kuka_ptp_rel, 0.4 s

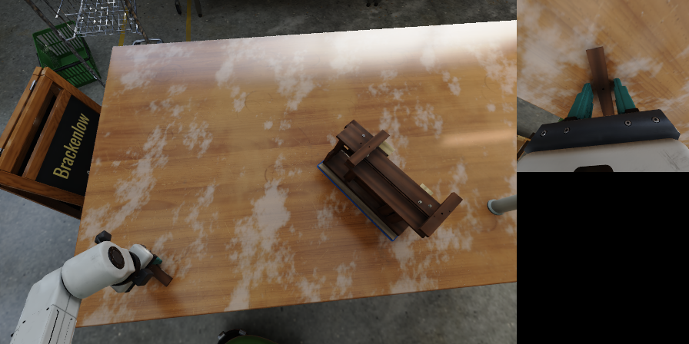R joints -117 65 119 58 -81 -54 155, 397 489 15, 0 0 -100, 97 -25 0, 39. Torso joints 570. Base. Head 20 68. Camera 495 215 706, 35 13 -93, 34 -94 0

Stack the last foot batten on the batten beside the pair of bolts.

GRIP(0.3)
